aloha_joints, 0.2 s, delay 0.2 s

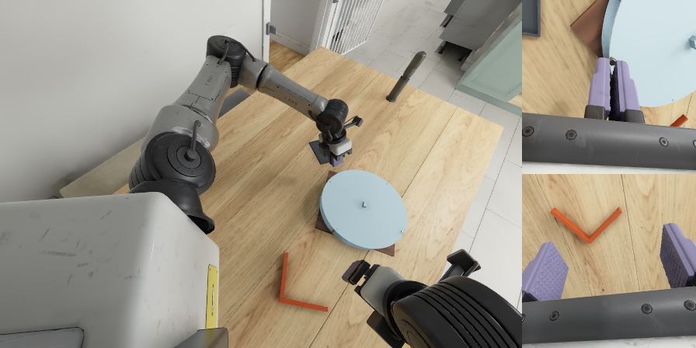R joints 85 13 -77 122 83 -99 67, 362 38 274, 13 11 -98, 64 -77 0, 94. L joints 48 82 -65 114 -100 54 -129, 446 418 111, 30 -24 -92, 28 -90 33, 5. Torso joints 539. Base. Camera 165 66 671, 4 49 -87, 100 -8 0
[0.837, 1.424, -1.139, 1.983, -1.739, 0.941, -2.258, 0.05, 1.483, 0.236, -1.341, 2.135, 1.444, -1.725, 1.165, 1.00, 0.539, 0.000, 0.000, 0.000]

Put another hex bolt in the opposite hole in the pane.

[0.932, 1.340, -1.225, 2.055, -1.884, 1.130, -2.499, 0.01, 1.482, 0.236, -1.342, 2.136, 1.443, -1.724, 1.165, 1.00, 0.539, 0.000, 0.000, 0.000]
